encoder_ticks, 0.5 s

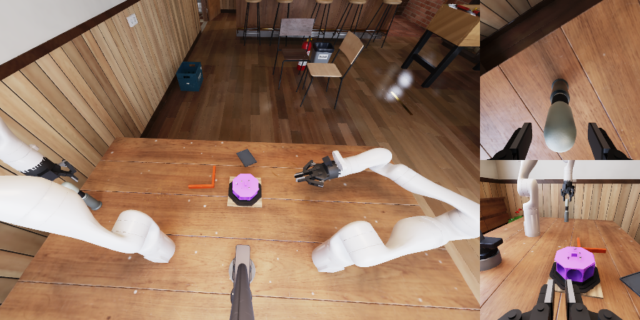R joints -76 97 -89 117 26 61 79, 339 -237 179, -16 95 -26, 99 17 1, 12. L joints -89 27 -34 97 17 62 -10, 237 720 206, -1 -1 -100, 87 -50 0, 62. Camera -85 4 819, 62 3 -79, 5 -100 0
1188,3157,1036,3378,2342,2737,2949,12,1034,2350,1661,3155,2237,2750,1932,62

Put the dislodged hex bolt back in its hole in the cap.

1188,3156,1036,3378,2342,2736,2948,12,1015,2319,1632,3087,2217,2849,1950,62
